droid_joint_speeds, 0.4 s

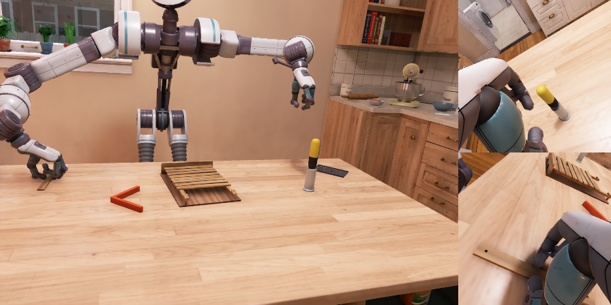R joints 33 64 -25 86 104 -77 -82, 529 -494 1, -12 2 -99, 13 99 0, 6, tips 24 37 134, 27 74 136, 9 54 82. L joints 78 90 -58 123 63 -61 47, 598 477 305, 1 0 -100, -99 -12 -1, 18, tips 24 -31 134, 25 -85 136, 8 -55 93. Torso joints 490. Base. Camera 1924 -261 539, -91 30 -29, 29 95 8

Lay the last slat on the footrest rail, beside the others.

[0.27, -0.08, -0.15, 0.19, -0.27, -0.07, 0.78, 1.00, 0.000, 0.000, 0.000, 0.000, 0.000, 0.000, 0.000, 0.006, -0.006, 0.00, 0.00, 0.00, 0.00, 0.00, 0.00, 0.00, 0.84, 0.000, 0.000, 0.000, 0.000, 0.000, 0.000, 0.000, 0.000, 0.000, 0.000, 0.000, 0.000, 0.000]
